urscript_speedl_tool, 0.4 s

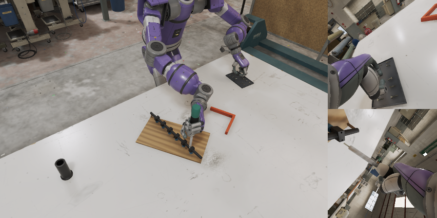R 61 644 548, -85 3 -53, 53 4 -84, 0, tips 35 63 103, 20 37 69, 6 36 68, -9 33 62. L 460 812 1149, 2 100 -2, -69 3 72, 4, tips 17 -33 106, 18 -61 108, 6 -43 74, -10 -40 66. Base. Camera 1596, 0 69 72, 100 -1 0

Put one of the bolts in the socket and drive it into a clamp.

speedl(in_tool([0.019, 0.007, -0.001, 0.00, 0.00, 0.00]), a=5) # right
rq_move(255) # right
set_thumb([0.000, 0.000, 0.000]) # right
set_index([0.000, -0.002, -0.002]) # right
set_middle([-0.002, 0.000, 0.002]) # right
set_ring([0.000, 0.000, 0.000]) # right
speedl(in_tool([0.000, 0.000, 0.000, 0.00, 0.00, 0.00]), a=5) # left
rq_move(244) # left
set_thumb([0.000, 0.000, 0.000]) # left
set_index([0.000, 0.000, 0.000]) # left
set_middle([0.000, 0.000, 0.000]) # left
set_ring([0.000, 0.000, 0.000]) # left
set_base([0.000, 0.000, 0.000])
